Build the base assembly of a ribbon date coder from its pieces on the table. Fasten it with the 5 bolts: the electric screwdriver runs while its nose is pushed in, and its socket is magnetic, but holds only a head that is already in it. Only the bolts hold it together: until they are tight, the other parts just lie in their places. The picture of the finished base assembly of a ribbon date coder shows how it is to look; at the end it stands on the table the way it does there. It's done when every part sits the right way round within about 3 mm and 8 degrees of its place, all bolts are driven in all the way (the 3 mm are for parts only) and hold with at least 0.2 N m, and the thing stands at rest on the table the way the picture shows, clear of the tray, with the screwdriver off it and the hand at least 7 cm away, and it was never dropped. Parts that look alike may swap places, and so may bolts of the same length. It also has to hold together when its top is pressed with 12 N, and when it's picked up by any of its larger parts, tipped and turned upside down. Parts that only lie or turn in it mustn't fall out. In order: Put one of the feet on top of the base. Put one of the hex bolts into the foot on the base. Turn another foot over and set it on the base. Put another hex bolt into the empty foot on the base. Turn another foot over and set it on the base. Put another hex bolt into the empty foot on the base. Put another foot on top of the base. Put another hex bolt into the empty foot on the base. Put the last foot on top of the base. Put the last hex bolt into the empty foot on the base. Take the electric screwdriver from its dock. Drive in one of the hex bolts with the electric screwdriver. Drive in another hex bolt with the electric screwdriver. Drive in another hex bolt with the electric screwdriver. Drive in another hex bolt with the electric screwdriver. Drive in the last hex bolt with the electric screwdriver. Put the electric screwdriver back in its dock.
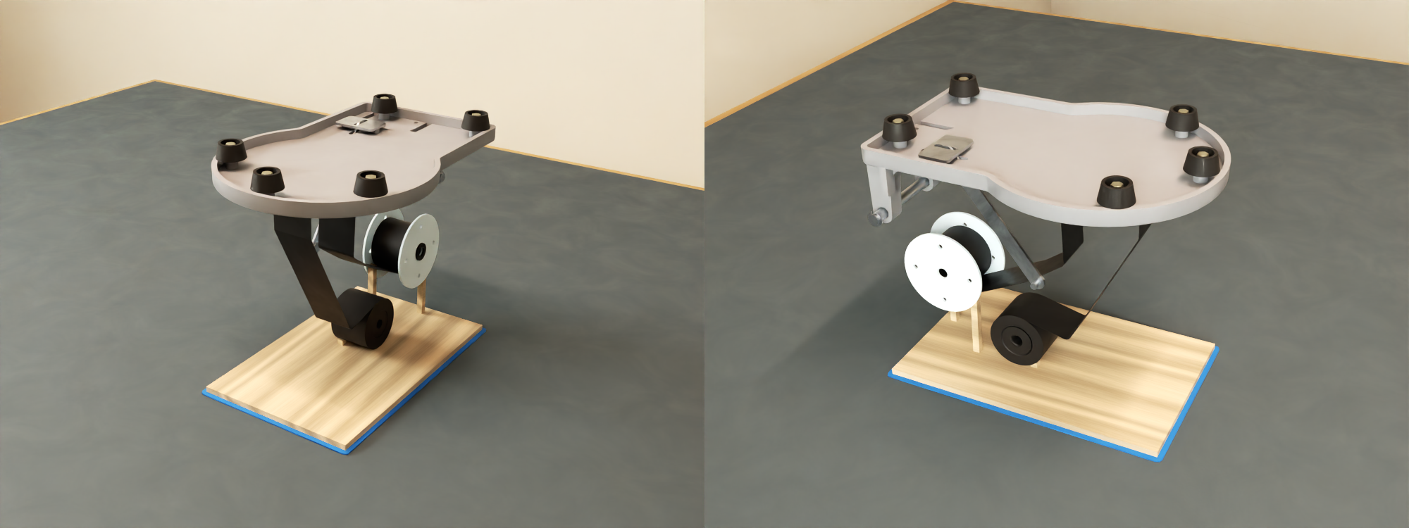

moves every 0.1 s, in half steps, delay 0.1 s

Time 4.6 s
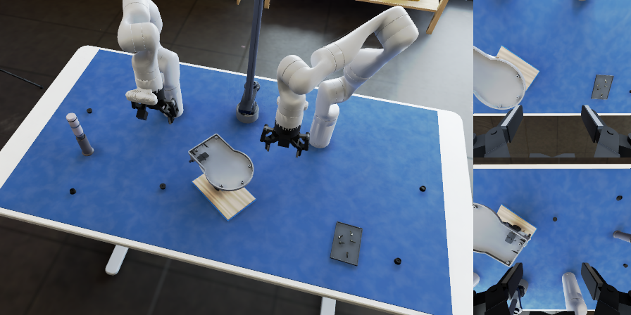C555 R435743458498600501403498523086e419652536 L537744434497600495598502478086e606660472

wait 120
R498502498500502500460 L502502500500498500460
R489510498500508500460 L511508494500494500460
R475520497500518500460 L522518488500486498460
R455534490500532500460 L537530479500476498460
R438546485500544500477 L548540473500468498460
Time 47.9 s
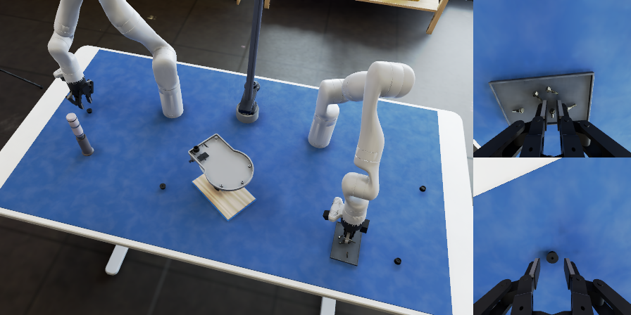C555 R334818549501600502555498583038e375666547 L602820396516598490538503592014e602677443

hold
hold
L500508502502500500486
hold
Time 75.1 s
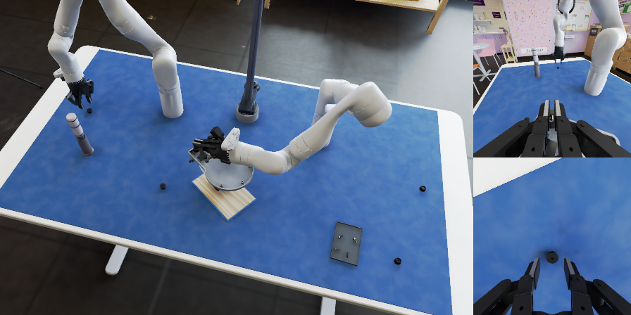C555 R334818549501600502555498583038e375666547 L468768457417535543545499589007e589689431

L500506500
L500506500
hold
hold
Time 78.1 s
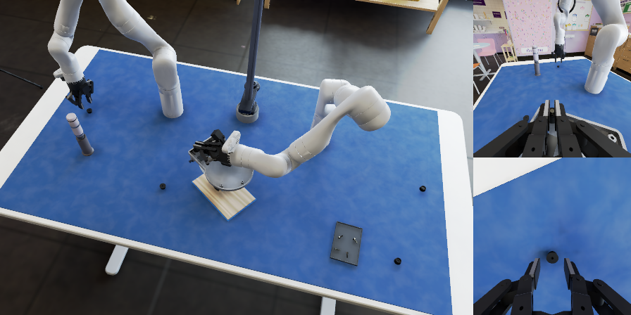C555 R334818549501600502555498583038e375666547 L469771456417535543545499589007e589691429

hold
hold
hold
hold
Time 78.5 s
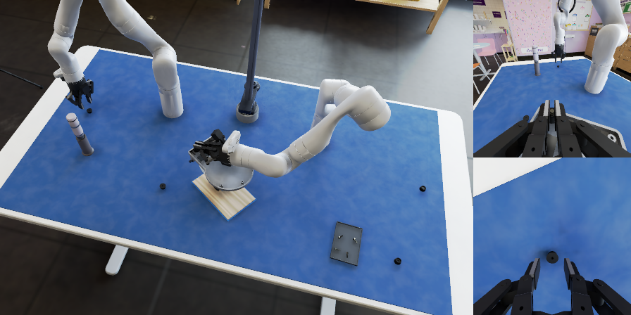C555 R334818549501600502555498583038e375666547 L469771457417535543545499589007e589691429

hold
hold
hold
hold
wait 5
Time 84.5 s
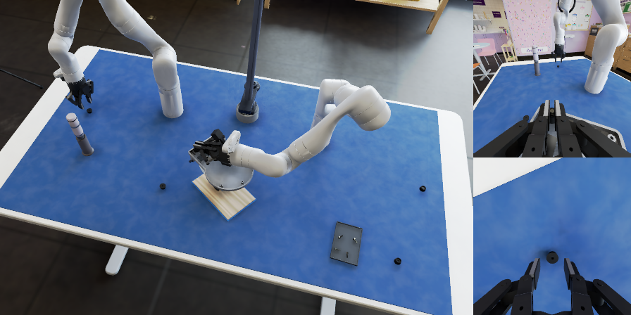C555 R334818549501600502555498583038e375666547 L469771457417535543545499589007e589691430

R507526497
R506528499
R502524500
R502516500
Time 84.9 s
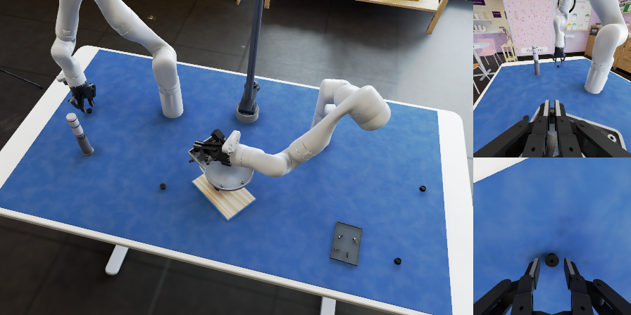C555 R335823548501600502555498583038e371669546 L469771457417535543545499589007e589691430

R502510498
hold
hold
hold
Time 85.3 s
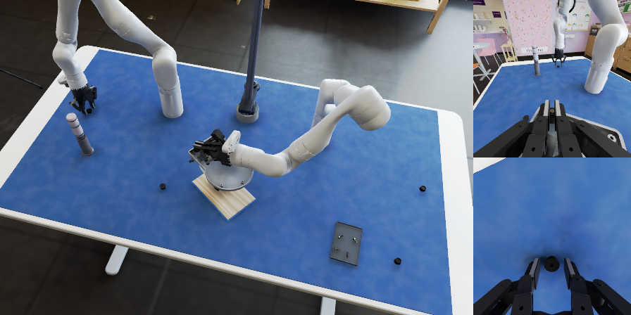C555 R335826548501600502555498583038e368670546 L469771457417535543545499589007e589691430

R500500500500500500462
hold
hold
hold
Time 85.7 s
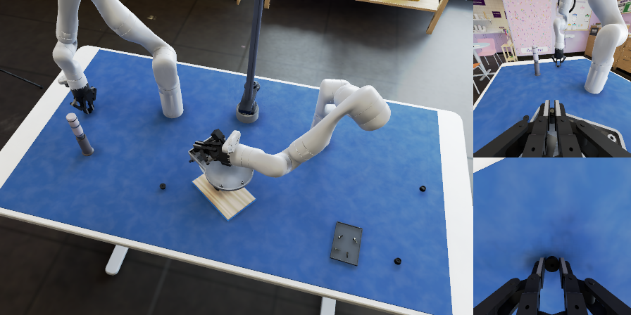C555 R335826548501600502555498583023e368670546 L469771457417535543545499589007e589691430

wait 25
L500500500500500500509
hold
hold
hold
hold
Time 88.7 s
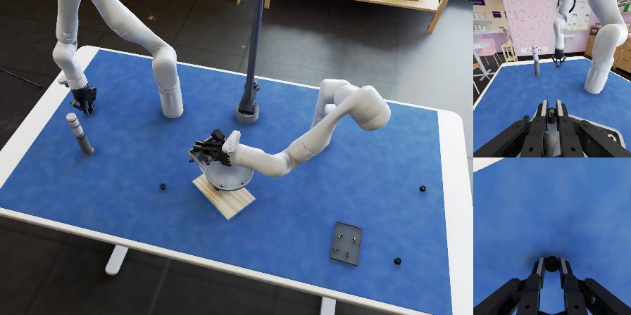C555 R335826548501600502555498583022e368670546 L469771457417535543545499589017e589691430

hold
R500496500 L500496498
R502488498 L500492498
R508476490 L504484499504498497500
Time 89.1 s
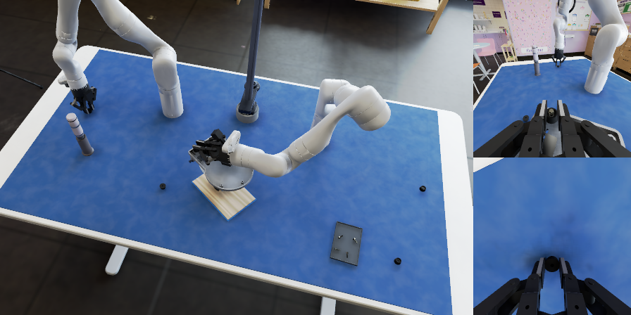C555 R335826548501600502555498583022e369670546 L469771456417535543545499589016e589690430

R521468480 L512476498511496494500
R534462467 L521470494520492490522e506464531
R546462455 L531470490530490484500
R555466447e560470462 L534470487535488481500
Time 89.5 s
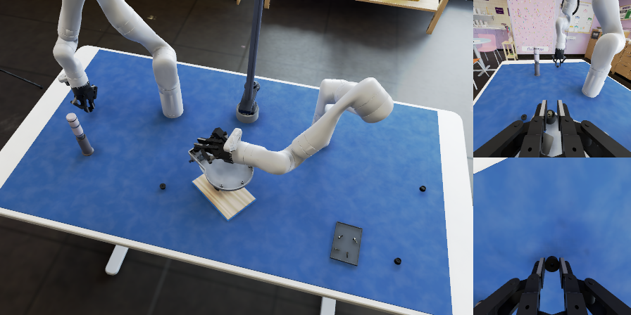C555 R339820544501600502555498583022e376665544 L471766456417535543542490590016e590685434

R554470443 L538472485539486478500
R552472443 L540474484541486478500
R555472445500500498500 L537478483541486478500
R557472446 L537480479539486478500e496472531
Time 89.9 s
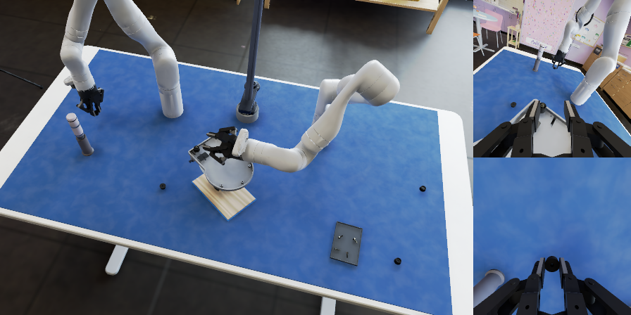C555 R351813532501600502555498583022e389660537 L479761453418536544529459587038e593678441

R559472444 L539480478539486478500e479468539
R560472442 L538478476541486478500e469470539
R560472440 L537478471545486477500e465476531
R560472440499500496500 L537478469545484477500e464482525
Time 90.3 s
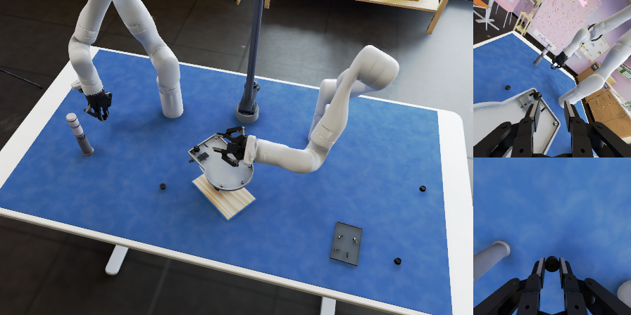C555 R365806519502600502555498583022e405655534 L489756447419536546508429570038e588670451

R560470440497500494500 L532480465543484478500e466486523
R559470438495500493500 L530482464541482480500e474492515
R563470435491500487500 L529482458541478482500
R569470432488500482500 L529482448541472482500
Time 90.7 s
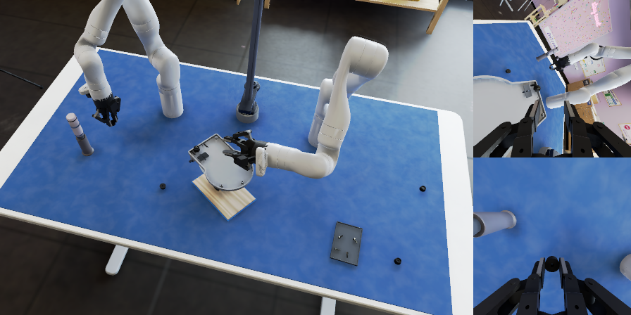C555 R378800506505600499555497583022e413653536 L497752440418534546488411544038e584668455

R572468427485498476500 L525482436542464486500
R575466421483498473500 L518484425543460492500
R574462419480500469500 L511486419542458498500
R575460421478500468500 L502488412537458503500
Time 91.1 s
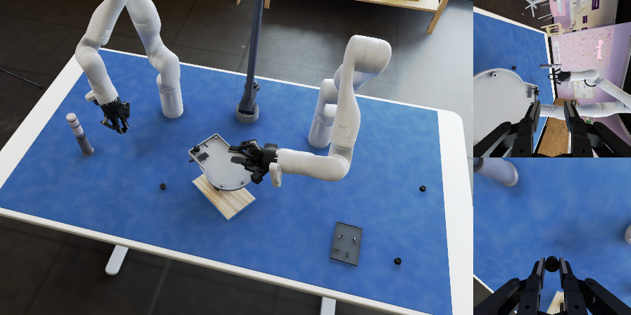C555 R393794492519598491554497584022e415652537 L502749429411530535473404513038e586667455

R573462421478500468500 L489492408525460512500
R573466421480500467500 L476498405508464521500
R572466419480500467500 L471498410492468524500
R575464421478500468500 L470500418482472524500
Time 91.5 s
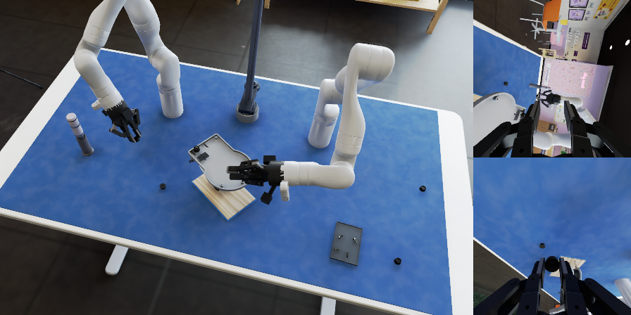C555 R412785473542588477553496584022e411653534 L499748408402515511484402488038e588673448

R574462419478500468500 L474498436481478520500
R576460418478502468500 L478500457487484515500
R576460418478502470500 L486496478492492510500
R574460419478500470500 L495502493494496503500
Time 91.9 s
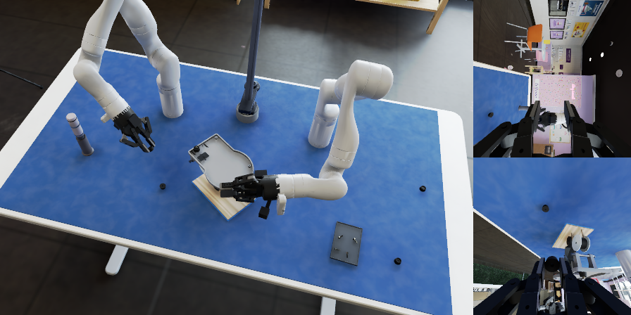C555 R430777455560572465553497585022e405656529 L494747396400503496497400497038e587678441

R574460419480500469500
R576458420480502467500 L498500502
R577458422478502468500
R571458421478502470500
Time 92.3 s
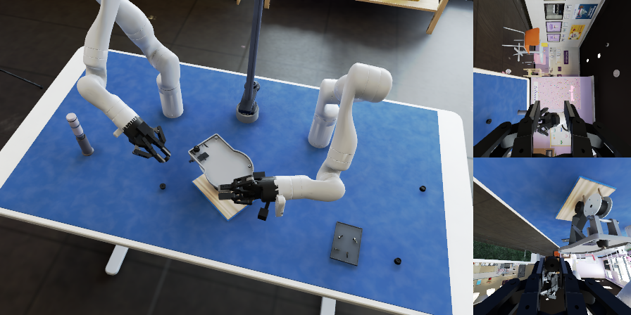C555 R447768438574552457552497586022e397660519 L494747396400503495498400499038e587678441

R571458421478502470500
R573460423478502470500
R573464423480502469500
R573462421480502469500
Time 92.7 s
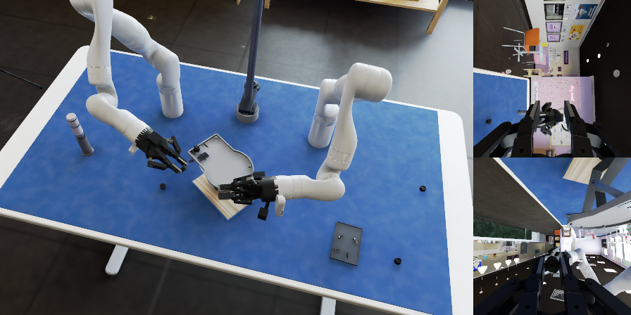C555 R462760424582531452551498586022e392666509 L494747396400503495497400499038e587678441

R565464425480502471500
R557468434483502475500
R539476448486504480500
R528484464491502485500
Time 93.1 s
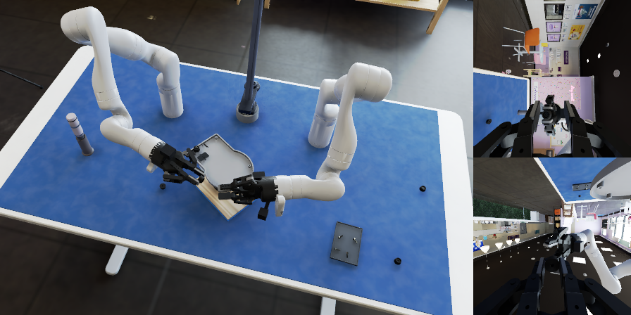C555 R477751408586508450551499586022e388678493 L494747396400503495497400499038e587678441

R512492479494502491500
hold
R497500496
hold
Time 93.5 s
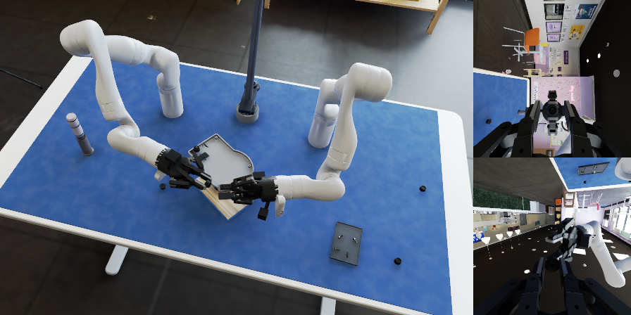C555 R482748403586499449551499586022e387683487 L494747396400503495497400499038e587678441

hold
hold
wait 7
L498500500
L493500503
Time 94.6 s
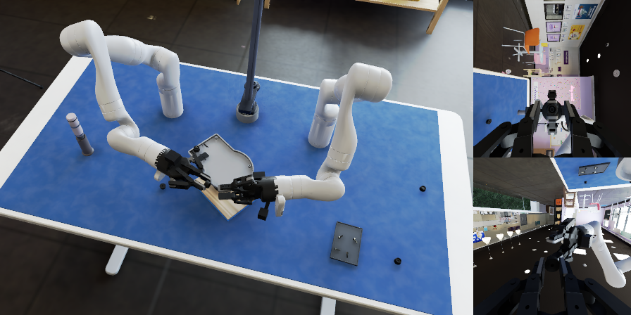C555 R482749403586499449551499586022e387683487 L494747396400503495498400499038e587678441

L487498509
L483498516
L479498516
L477500517
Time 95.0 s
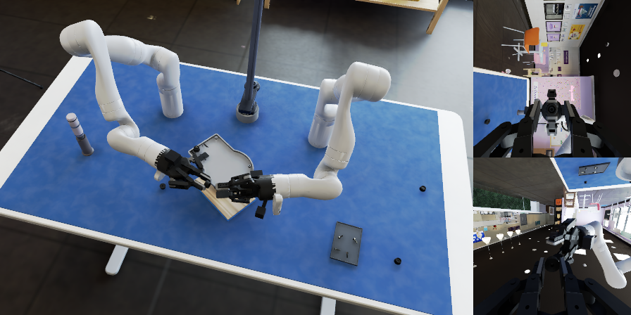C555 R482749403586499449551499586022e387683487 L492747397400502495498400499038e586678442

L480498514
L484498511
L487500509
L493500505
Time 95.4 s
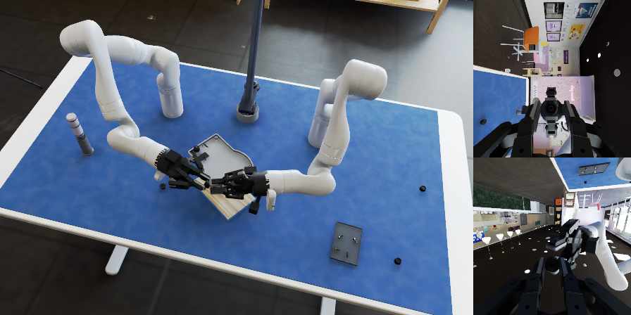C555 R482749403586499449551499586022e387683487 L487747400400502495498400499038e584677443

L496500503
hold
hold
L500500500500500502462
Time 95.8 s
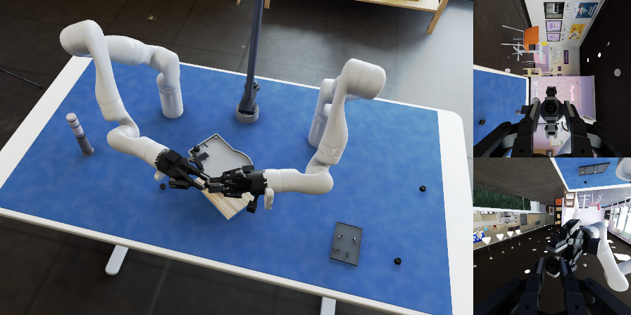C555 R482749403586499449551499586022e387683487 L486747401400503495498400499038e583677443

hold
hold
hold
hold
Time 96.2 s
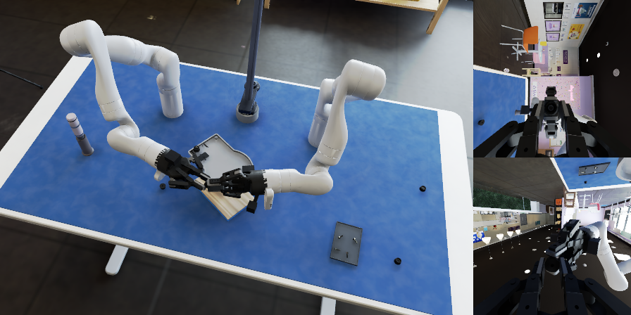C555 R482748403586499449551499586022e387683487 L486747401400502495498400499020e583677442

hold
hold
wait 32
R500502500500500502516
hold
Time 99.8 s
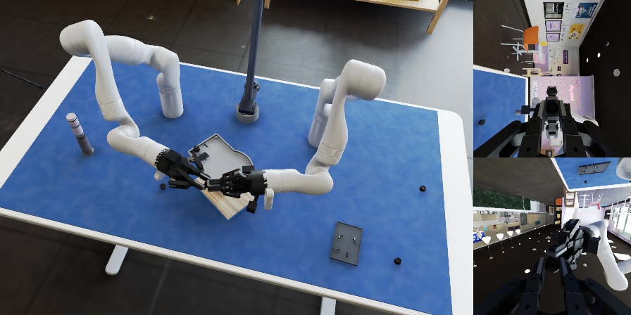C555 R482748403586499449551499586022e387683487 L486747401400502495498400499020e583677442

hold
L500502498502500498500
hold
R491498506 L504500499
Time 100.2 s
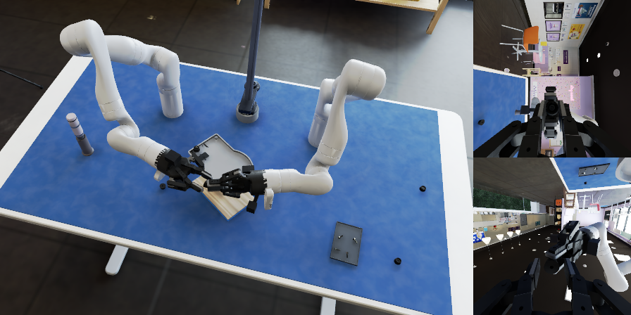C555 R482749403586500449551500586039e387683487 L486747401400502495498400499020e583677443

R480498514 L506502499
R460500524 L511500494
R447504532502500500500 L515500491
R431512531507500505500 L518502497493500497500
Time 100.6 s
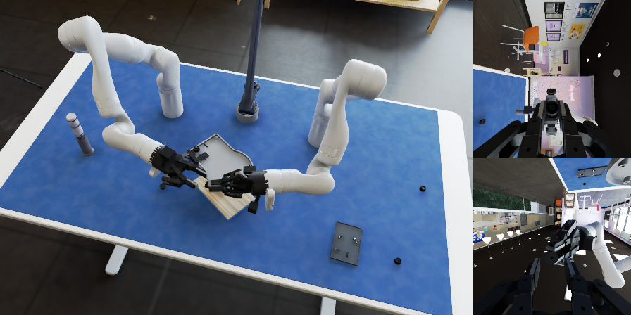C555 R476749407586500448552500586039e385682490 L488747400400502495498400498020e584677443

R424522529512500512500 L516506509486502490500
R420538517520500521500 L511510528475504484500
R422556507528500527500 L509514545465508478500
R425566500533500532500e551464513 L502518563458512473500
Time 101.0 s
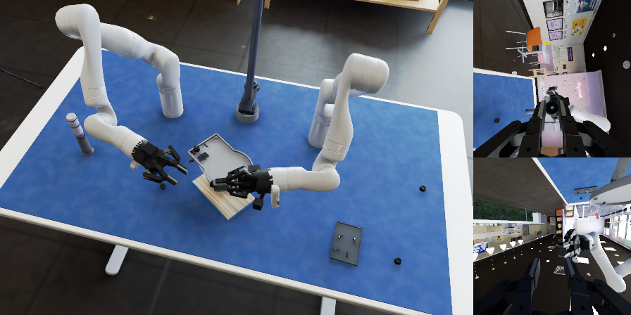C555 R457757412584518449553494585039e384675501 L491749405401512497488402516020e584673448

R424572498535502536500e577464496 L501520569454514470500
R430574505536504538500 L500522573451518469500
R431582513538506540500 L502520575451522469500
R437586522538506540500 L502522573451526469500
